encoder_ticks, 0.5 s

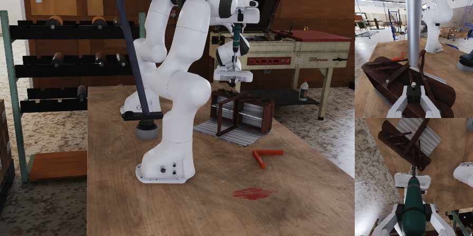R joints 31 16 25 79 -7 86 -20, 456 138 467, 0 0 -100, -97 26 0, 30. L joints -21 18 24 135 66 86 30, 461 148 212, -34 -93 -14, -94 34 0, 2. Camera -231 -1581 674, 22 91 -34, 98 -22 3
2401,2227,2329,2952,1973,3029,1823,30,1804,2254,2323,3579,2804,3021,2384,2

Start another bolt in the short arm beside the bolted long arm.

2394,2213,2328,3013,1978,2980,1820,0,1805,2254,2323,3579,2804,3021,2384,0
